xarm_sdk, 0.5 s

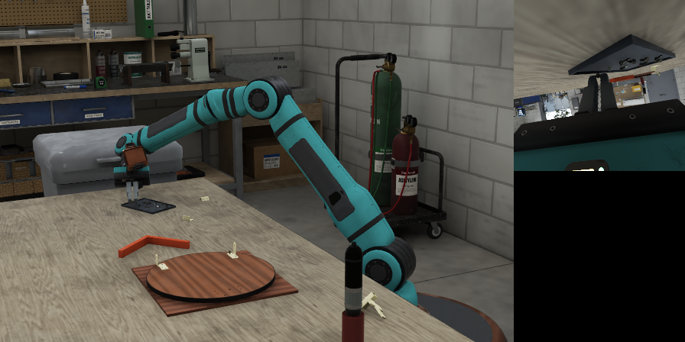R 655 -521 27, 22 81 -54, -96 26 0, 6. Camera 1221 1724 644, -39 -89 -23, -91 41 -2
arm.set_servo_cartesian([654.5, -520.7, 26.5, 179.6, 57.5, -105.6])
arm.set_gripper_position(48)

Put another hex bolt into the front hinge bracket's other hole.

arm.set_servo_cartesian([643.3, -430.9, 77.4, 179.4, 46.8, -105.8])
arm.set_gripper_position(32)
